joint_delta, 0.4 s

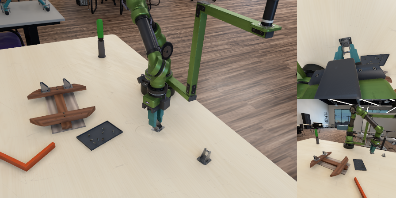R joints -14 31 55 112 -49 67 -45, 194 312 88, -4 -5 -100, 93 35 -5, 24. Camera 602 977 674, -42 -74 -54, -88 47 3

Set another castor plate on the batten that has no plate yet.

R660497527496463475199476
